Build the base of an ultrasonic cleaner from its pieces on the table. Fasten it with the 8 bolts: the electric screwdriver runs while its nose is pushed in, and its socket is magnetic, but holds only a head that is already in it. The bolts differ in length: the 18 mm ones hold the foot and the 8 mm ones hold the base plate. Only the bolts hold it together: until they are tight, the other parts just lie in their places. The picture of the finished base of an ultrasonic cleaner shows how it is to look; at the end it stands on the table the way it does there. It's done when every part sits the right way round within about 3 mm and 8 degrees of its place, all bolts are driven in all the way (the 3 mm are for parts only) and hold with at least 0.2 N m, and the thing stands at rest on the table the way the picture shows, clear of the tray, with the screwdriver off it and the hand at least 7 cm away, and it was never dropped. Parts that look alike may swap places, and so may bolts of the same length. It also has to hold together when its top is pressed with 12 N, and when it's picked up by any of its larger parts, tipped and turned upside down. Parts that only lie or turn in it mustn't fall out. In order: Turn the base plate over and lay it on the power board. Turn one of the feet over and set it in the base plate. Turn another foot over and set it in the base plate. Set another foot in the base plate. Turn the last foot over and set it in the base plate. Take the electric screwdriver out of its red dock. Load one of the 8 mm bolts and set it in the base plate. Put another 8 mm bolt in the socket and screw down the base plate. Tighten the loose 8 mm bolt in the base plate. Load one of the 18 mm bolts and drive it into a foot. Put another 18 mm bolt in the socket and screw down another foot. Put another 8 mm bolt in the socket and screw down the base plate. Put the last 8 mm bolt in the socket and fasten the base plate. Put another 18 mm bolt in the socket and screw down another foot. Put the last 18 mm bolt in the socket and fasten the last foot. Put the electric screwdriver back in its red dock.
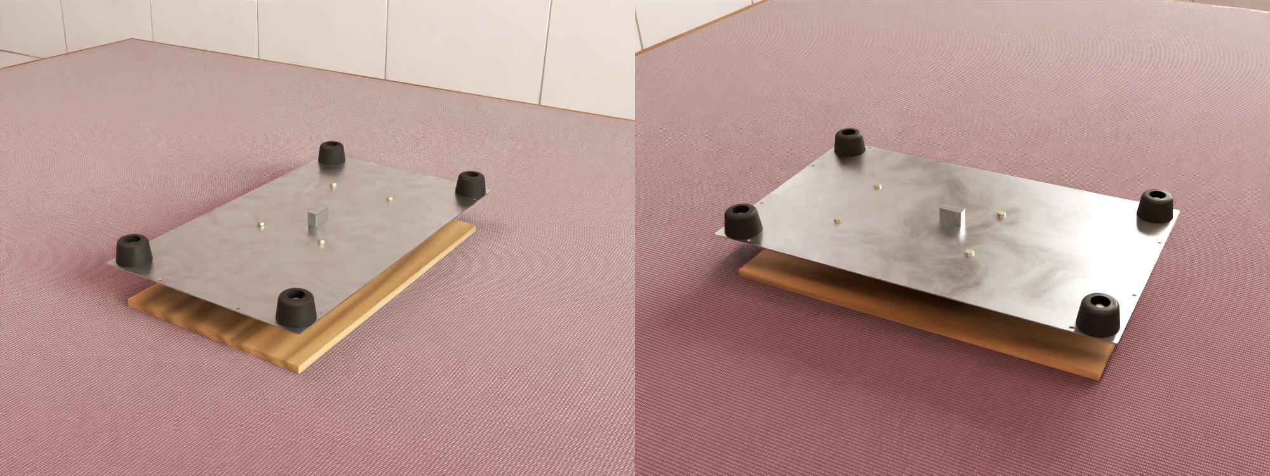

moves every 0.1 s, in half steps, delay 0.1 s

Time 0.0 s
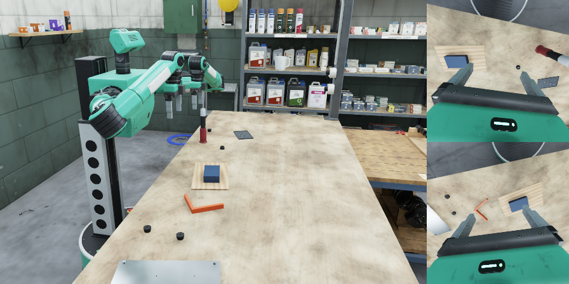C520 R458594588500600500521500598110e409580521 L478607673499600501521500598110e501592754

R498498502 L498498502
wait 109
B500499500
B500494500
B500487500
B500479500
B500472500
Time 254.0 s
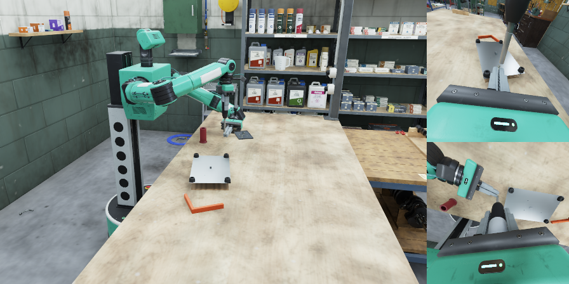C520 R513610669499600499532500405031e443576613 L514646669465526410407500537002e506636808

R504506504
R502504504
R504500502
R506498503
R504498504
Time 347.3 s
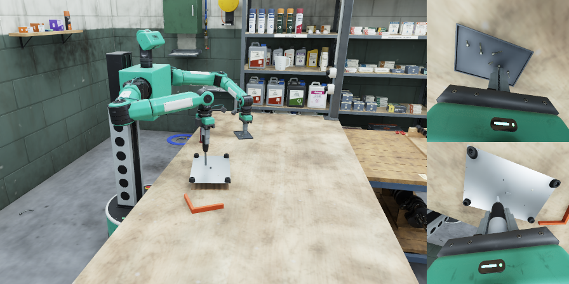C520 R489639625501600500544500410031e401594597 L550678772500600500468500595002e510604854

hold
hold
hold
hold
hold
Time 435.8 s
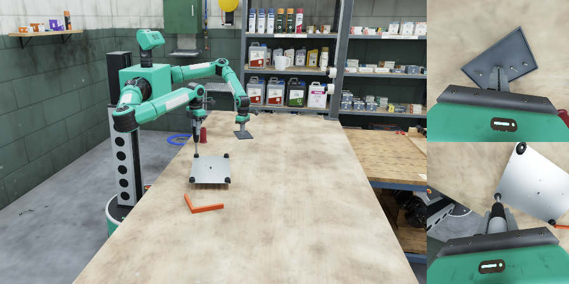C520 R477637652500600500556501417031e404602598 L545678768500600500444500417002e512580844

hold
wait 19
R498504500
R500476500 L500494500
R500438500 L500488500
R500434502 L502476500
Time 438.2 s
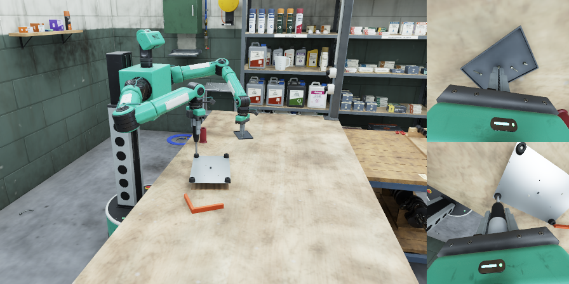C520 R477636652499600500557501418031e405602598 L545678768500600500444500417002e512580844

R498460504 L500466502
R496486502 L498472502
hold
hold
R500496502
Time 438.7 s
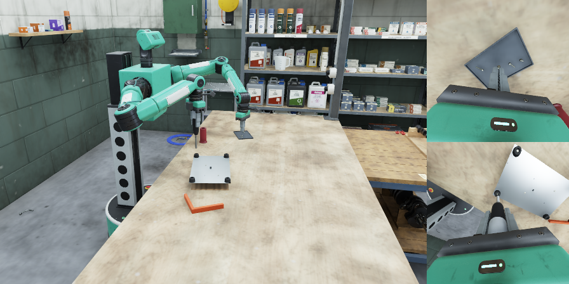C520 R477627652499600500556500417031e407600598 L546673768500600500444500417002e512578845

L500498502
hold
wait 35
L498496500
R500492502 L495494493498502498500
R502486502 L490488481494504495500
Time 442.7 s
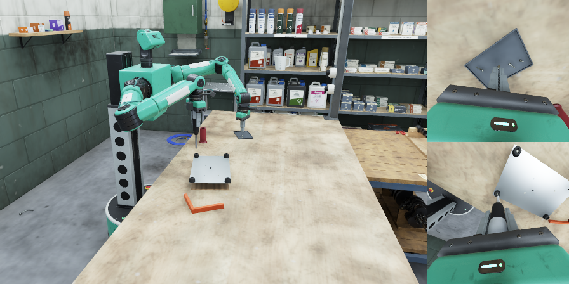C520 R477627652499600500556500417031e407600598 L546673767500600500444500417002e512578845

R508482501 L488484463488508495500
R512480499 L482482446483512492500
R518478498 L473484429477516490500
R520478498e522486504 L471482414473518487500
R522478500 L470482408471520487500
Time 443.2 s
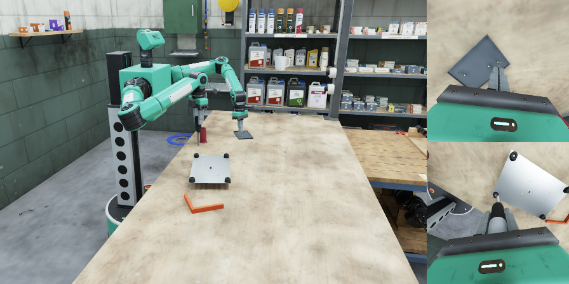C520 R480623651499600500556500417031e411600598 L541669753507599485435493424002e512577843

R522480500e522482502 L466480406471520485500
R522482498e520480502 L466482408471520485500e505518474
R522478498 L468478408471520487500
R522478498e520482504 L466474406471520487500
R522482500 L464478408471518487500
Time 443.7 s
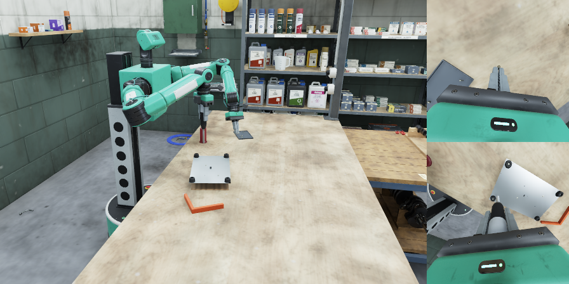C520 R487618650499600500556500417031e416594600 L532663725514589456420485442002e514580835

R522480500e519480506 L468476408471518487500
R522482500 L469480412471520487500
R522478500e515474506 L469482410471520485500
R520480500 L467486410471520485500e505542456
R522476498e517480506 L465482410471520487500
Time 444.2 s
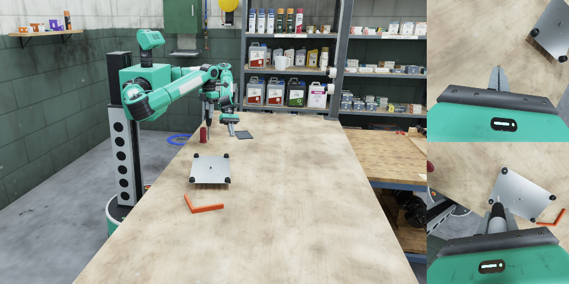C520 R493614649499600500556500417031e420590601 L525659702515574435410483460002e516585827

R524478499e517474508 L463478410471520487500
R522482500 L463482410471518485500
R520480500e517484508 L466480408471518485500e497562449
R520476500 L470474408471518487500
R520480500e517480508 L468474408471520487500
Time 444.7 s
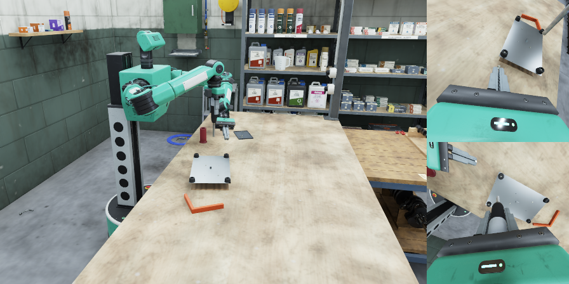C520 R500610649499600500556500417031e424584603 L516653676510553416403488481002e516598814

R522482500 L468478408471520485500
R520484502e515482508 L469476414471518485500
R516492502 L470480424475516487500
R510500501 L474482441481512490500
R504508500 L480486462487508495500
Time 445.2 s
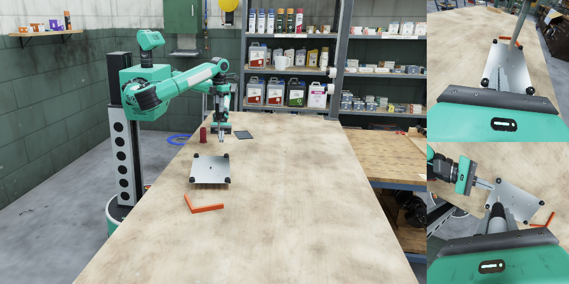C520 R505607648499600500556500417031e428579605 L508648653499531405400498500002e513610798

R500510500 L490490481492504497500
R500508502 L495494493496502498500
hold
R498498504
hold
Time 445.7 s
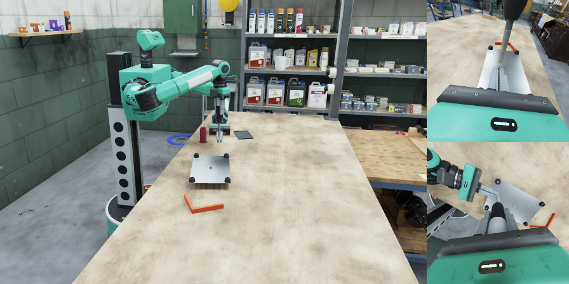C520 R506610648499600500556500417031e428581604 L506646648497527404400500503002e511614793

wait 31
R500498502
R500500502
R500502504
R499502506
R499502506
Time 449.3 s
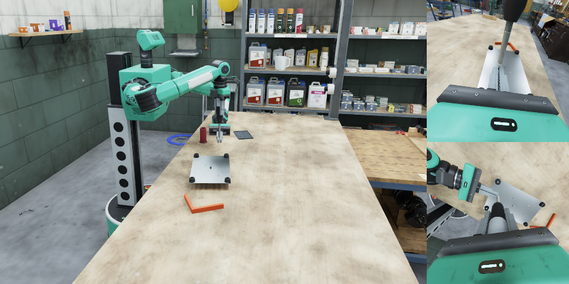C520 R506611648499600500556500417031e428581604 L506646648497527404400500503002e511614793

R500504504
R500504504
R501502506
hold
R493498505 L498496504
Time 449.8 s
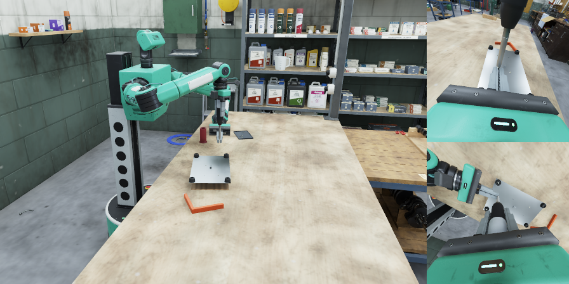C520 R507612648499600500556500417031e429582605 L506646648497527404400500503002e511614793

R490496501
R492496495
R501496494
R506498499
R506496505
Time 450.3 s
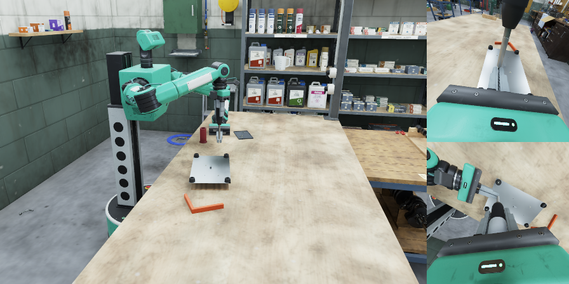C520 R506612648500600501556501417031e428582604 L506646648497527404400500503002e511613793

R499496510
R491496507
R492498501
R496498498
R502498498
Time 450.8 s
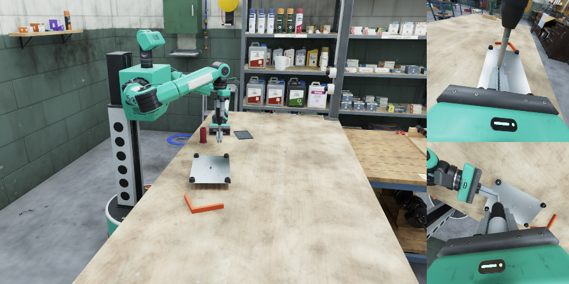C520 R506612648500600500556500417031e428582604 L506646648497527404400500503002e511613793

R504498500
R501498506
R497498508
hold
R496496502 L498496502498500500500
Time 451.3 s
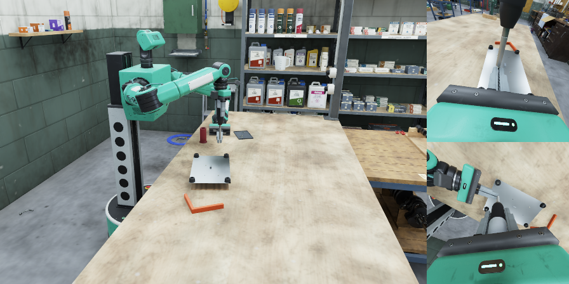C520 R507613648499600499556500417031e429582605 L506646648497527404400500503002e511613793

hold
hold
hold
hold
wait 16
R498498502500506500500
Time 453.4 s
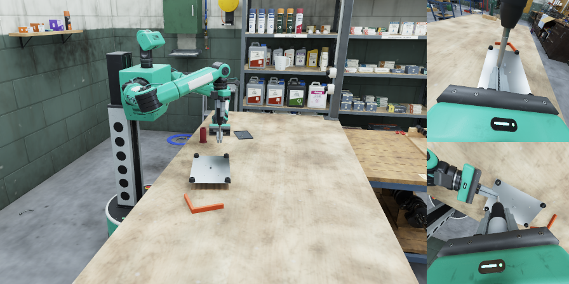C520 R506612648499600500556500417031e429582604 L506646648497526404400500503002e511614793

R498498502500518500500
R498498500500546500500
R498496502498578500500
R498496502498596500500e500492502
R498498504498602500500
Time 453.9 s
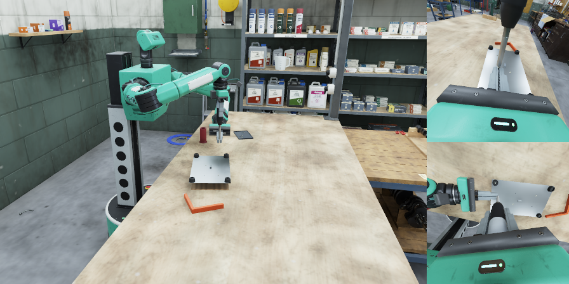C520 R506612648499600500517500401031e428582604 L506646648497527404400500503002e511614793

R500496504500602500500
R500496504500600500500
R498498504500550500500
R496500504498468498500e500498500
R498500504500414498500
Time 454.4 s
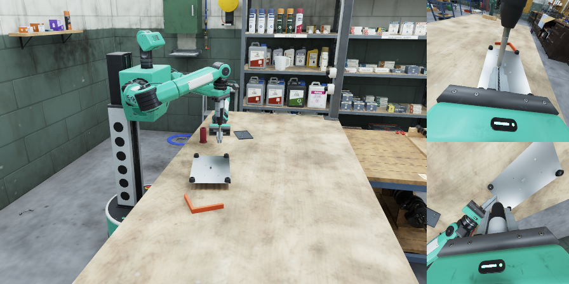C520 R506613648499600500452500412031e428581605 L506646648497527404400500503002e511614793

R498498502500398500500
R498500500500396500500
R498498500500398500500e504504500
R498498500500418500500
R498498502498452500500
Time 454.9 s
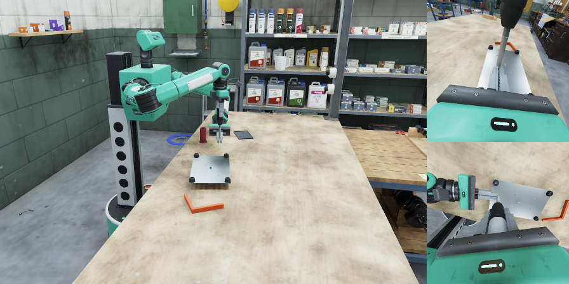C520 R506613648500600500541500409031e428582604 L506646648497527404400500503002e511614793

R498500504498486500500
R498498504500512500500
R498498504500518500500
hold
hold
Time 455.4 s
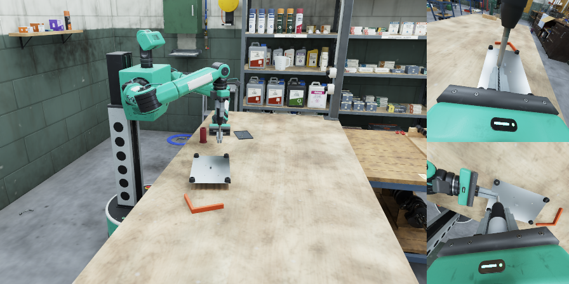C520 R506613648500600500545500411031e428582604 L506647648497527404400500503002e511614793

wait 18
R498496504
R495498510
R495500513
R493500507
R492500495
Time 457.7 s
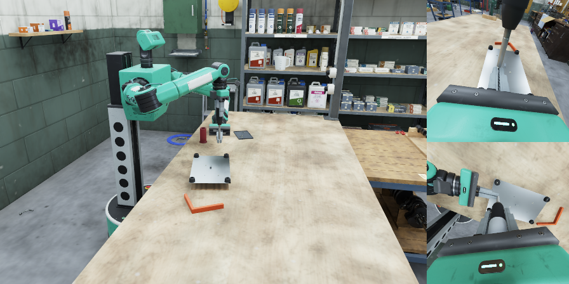C520 R506613649500600499545499411031e428582604 L506647648497527404400500503002e511614793

R499500492
R507500495
R508500505
R503498512
R495498510
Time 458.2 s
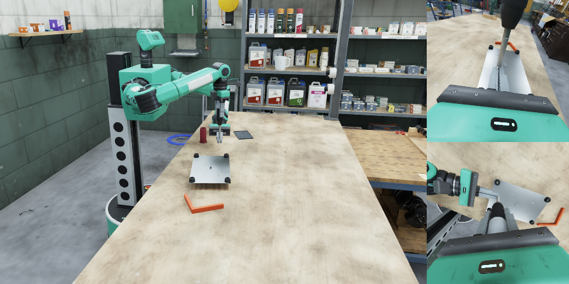C520 R506613648499600501545501411031e428582604 L507647648497527404400500503002e511614793

R490498503
R492500495
R499500492
R504500496
R506500505
